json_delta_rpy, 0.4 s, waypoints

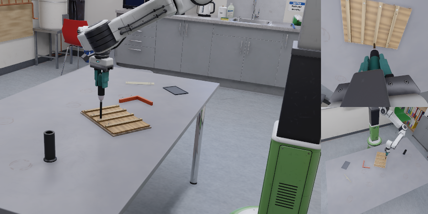R 751 -99 195, 0 -1 -100, -97 24 0, 30. Base. Camera -12 1332 682, 30 -89 -34, -94 -34 7

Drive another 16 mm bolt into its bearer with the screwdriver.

{"arm": {"position": {"x": 0.2, "y": 0.0, "z": -3.3}, "rotation": {"roll": 0.2, "pitch": 0.1, "yaw": 0.0}, "grip": 0.00}}
